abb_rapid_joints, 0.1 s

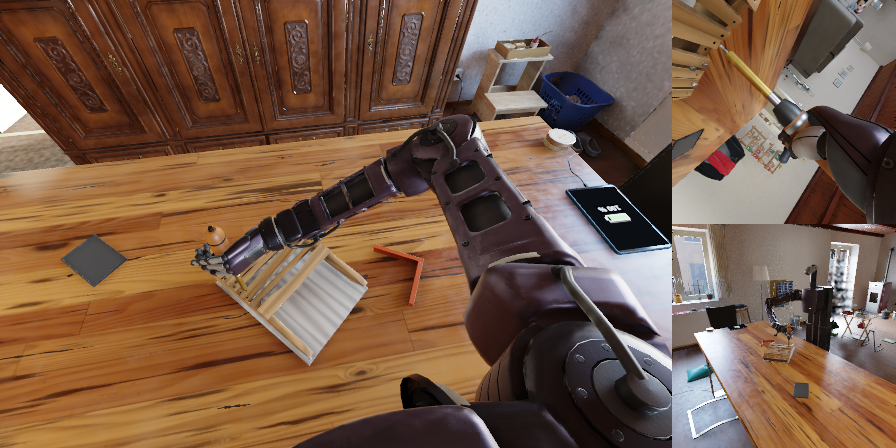R joints 80 31 -123 93 -138 -31 113, 484 69 215, 65 75 -9, -76 63 -18, 0, tips 16 59 94, 18 63 106, 4 35 101, -10 50 101, -20 74 92. Torso joints 736. Base. Head -24 53. Camera 119 -32 689, 55 -24 -80, -41 -91 0
MoveAbsJ [80.5,31.1,-123.1,93.1,-138.1,-30.8,113.0], vmax, fine, tool0;
g_MoveTo 0.0;
Set_thumb [15.8,59.3,94.3];
Set_index [17.7,63.4,105.5];
Set_middle [4.2,34.9,101.0];
Set_ring [-9.8,50.0,100.9];
Set_little [-20.0,73.7,91.7];
Set_torso [736.0];
Set_base [0.0,0.0,0.0];
Set_head [-24.0,53.1];

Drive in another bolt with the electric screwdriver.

MoveAbsJ [80.5,32.0,-122.9,95.2,-137.8,-29.6,112.1], vmax, fine, tool0;
Set_thumb [18.1,79.3,77.3];
Set_index [17.8,53.1,104.4];
Set_middle [4.2,31.6,99.3];
Set_ring [-9.9,51.2,100.9];
Set_little [-19.0,75.1,91.2];
Set_base [-0.1,0.0,0.0];
